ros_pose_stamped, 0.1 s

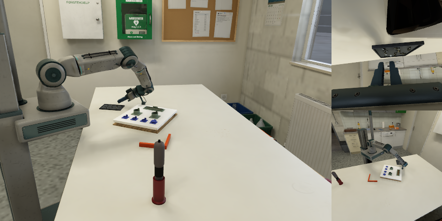R 540 251 44, -60 64 -48, -73 -68 1, 12. Base. Camera -253 -1186 569, 60 72 -34, 77 -64 2
pose: {position: {x: 0.5404, y: 0.2513, z: 0.0441}, orientation: {x: -0.788, y: 0.346, z: 0.467, w: 0.202}}
gripper: {position: 0.0116}
base: {forward: 0.0000, left: 0.0000, turn_left: 0.000}

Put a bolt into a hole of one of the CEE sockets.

pose: {position: {x: 0.5369, y: 0.2554, z: 0.0410}, orientation: {x: -0.788, y: 0.346, z: 0.467, w: 0.202}}
